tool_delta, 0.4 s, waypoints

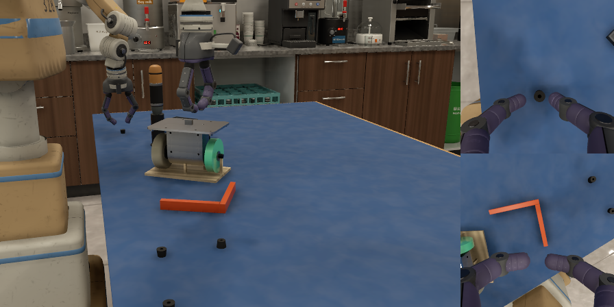R -62 182 927, -1 100 -1, -40 -1 -92, 15, tips 0 -16 130, 0 16 131. L -355 334 1578, -3 98 22, 96 -4 28, 26, tips 0 22 146, 0 -21 146. Base. Camera 1139, 0 27 96, 100 0 0

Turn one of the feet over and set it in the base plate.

R502501501500500500499t500500500i500499500 L489502518495547519501t500500500i500500501 B500500500
